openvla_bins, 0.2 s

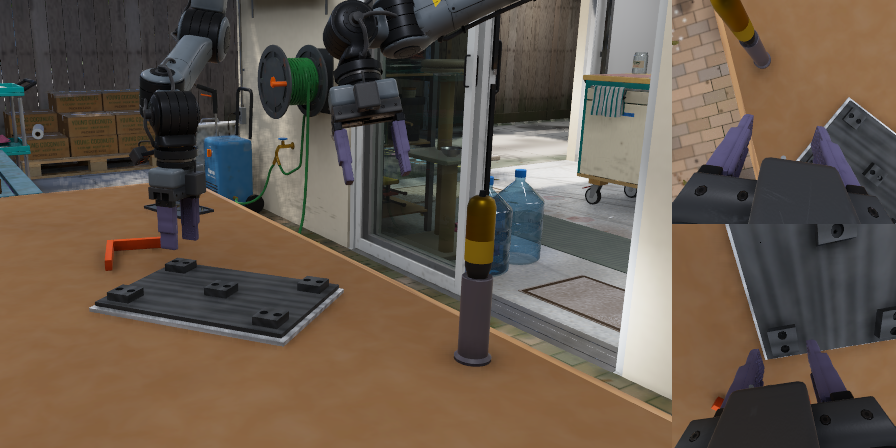R -264 22 1188, -1 97 26, -37 24 -90, 52. L 57 -75 984, 18 97 -14, -98 16 -9, 70. Base. Camera 400, 1 -97 -26

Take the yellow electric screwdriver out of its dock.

128 128 128 128 128 128 140 134 125 104 137 158 127 189 128 128 128
